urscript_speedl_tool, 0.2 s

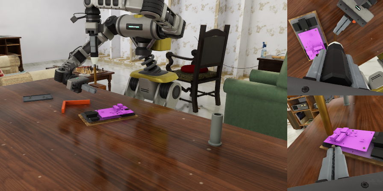R -236 345 1257, 87 26 -42, -44 0 -90, 2. L -225 145 1250, 0 100 0, 4 0 100, 34. Base. Camera 1194, 0 28 96, 100 -2 0

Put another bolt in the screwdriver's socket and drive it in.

speedl(in_tool([-0.005, -0.032, -0.044, -0.01, 0.16, 0.01]), a=5) # right
rq_move(255) # right
speedl(in_tool([0.010, 0.055, -0.003, 0.00, 0.00, 0.00]), a=5) # left
rq_move(252) # left
set_base([0.000, 0.000, 0.00])
